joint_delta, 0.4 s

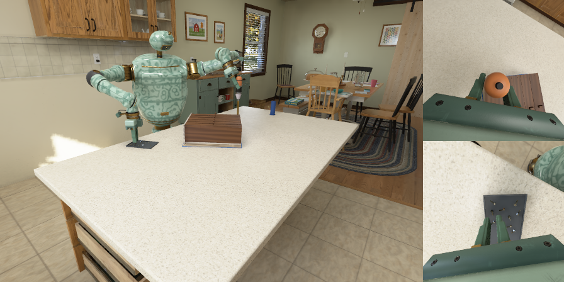R joints 103 35 -111 80 -110 83 132, 584 -234 799, -1 0 -100, -92 38 1, 14. L joints 133 58 -108 105 115 -116 129, 560 390 1051, 35 38 -86, 74 -67 0, 35. Torso joints 234. Base. Camera 1854 -268 1240, -88 33 -35, 35 94 0

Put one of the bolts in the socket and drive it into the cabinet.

R491495500489501495497500 L442505557499490473511465 T504 B500500500
